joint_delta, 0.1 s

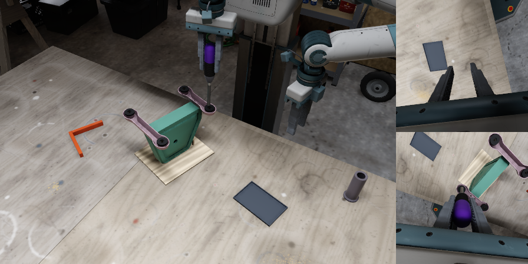R joints 105 12 -93 110 -77 85 -96, 479 45 373, 0 0 -100, 23 -97 0, 33. L joints 103 64 -114 131 -93 77 -37, 449 325 249, -1 0 -100, -98 22 1, 40. Torso joints 793. Base. Camera 1258 484 976, -61 -37 -70, -53 85 0

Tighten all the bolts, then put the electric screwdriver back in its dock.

R497500497510495496509490 L500500500500500500501500 B500500500
